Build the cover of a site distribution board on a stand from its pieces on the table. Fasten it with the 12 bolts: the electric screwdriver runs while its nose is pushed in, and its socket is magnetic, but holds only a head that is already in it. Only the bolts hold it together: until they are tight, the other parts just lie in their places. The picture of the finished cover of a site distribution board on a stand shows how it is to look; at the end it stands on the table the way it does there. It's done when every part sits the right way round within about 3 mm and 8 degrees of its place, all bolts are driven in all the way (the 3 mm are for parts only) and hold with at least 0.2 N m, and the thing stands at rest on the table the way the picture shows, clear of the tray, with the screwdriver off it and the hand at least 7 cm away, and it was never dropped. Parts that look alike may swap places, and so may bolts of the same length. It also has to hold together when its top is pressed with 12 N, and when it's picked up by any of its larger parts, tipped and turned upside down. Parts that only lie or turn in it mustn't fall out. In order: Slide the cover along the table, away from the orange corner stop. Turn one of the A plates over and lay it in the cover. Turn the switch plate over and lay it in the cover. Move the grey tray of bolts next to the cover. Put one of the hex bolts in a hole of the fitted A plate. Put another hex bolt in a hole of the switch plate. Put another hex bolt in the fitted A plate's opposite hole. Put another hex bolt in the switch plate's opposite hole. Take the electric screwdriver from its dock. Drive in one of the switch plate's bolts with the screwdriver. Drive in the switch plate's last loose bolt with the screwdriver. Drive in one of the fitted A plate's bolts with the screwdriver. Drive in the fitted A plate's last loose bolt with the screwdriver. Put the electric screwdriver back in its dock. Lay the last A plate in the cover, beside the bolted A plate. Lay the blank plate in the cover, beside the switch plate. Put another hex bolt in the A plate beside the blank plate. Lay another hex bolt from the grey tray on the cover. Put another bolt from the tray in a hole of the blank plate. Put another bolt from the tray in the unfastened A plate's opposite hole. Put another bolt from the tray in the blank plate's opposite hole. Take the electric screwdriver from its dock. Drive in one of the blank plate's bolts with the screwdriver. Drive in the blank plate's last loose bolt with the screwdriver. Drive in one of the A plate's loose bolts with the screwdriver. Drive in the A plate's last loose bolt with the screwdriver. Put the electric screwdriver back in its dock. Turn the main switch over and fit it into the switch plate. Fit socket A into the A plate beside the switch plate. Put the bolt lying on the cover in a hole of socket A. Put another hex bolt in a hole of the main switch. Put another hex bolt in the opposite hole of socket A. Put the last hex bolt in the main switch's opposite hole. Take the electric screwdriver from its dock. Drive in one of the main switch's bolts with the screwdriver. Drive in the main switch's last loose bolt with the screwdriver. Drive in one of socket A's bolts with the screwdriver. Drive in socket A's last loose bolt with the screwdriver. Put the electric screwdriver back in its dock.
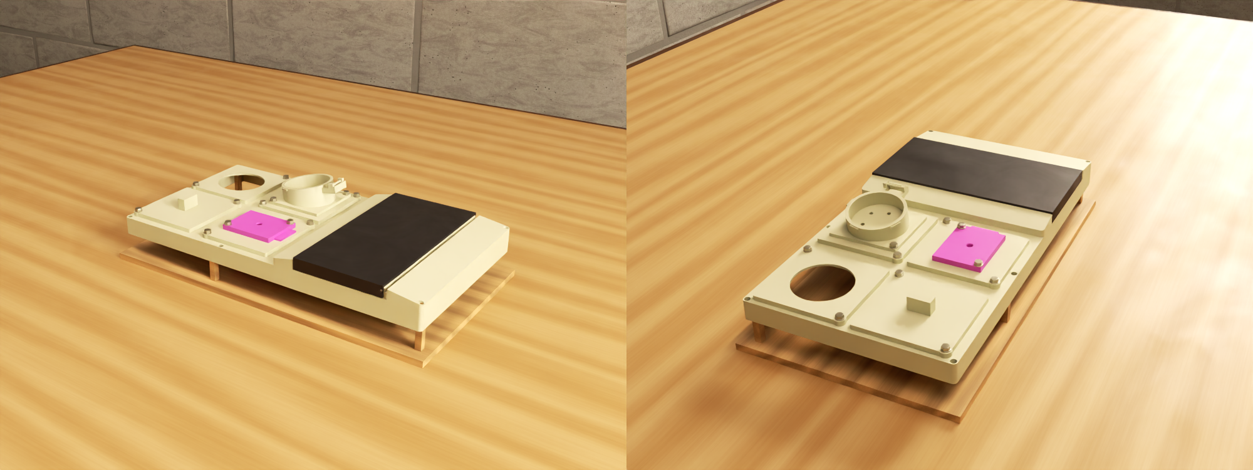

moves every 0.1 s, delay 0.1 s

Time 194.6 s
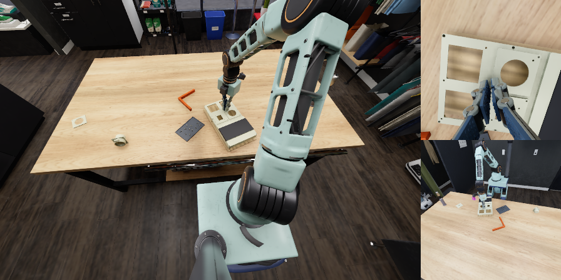C560 R523650390499600500573501432005e547523327

R502503498500528499500
R501503498500527499500
R501503497499527500500
R501503497499527500500
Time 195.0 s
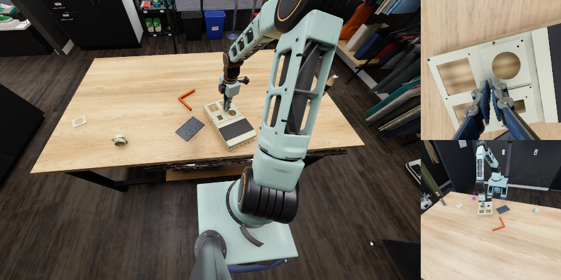C560 R523650389499600500540500408005e543521326

R501504497500528500500
R500504497500528499500
R500503497499527499500
R500503497499527500500
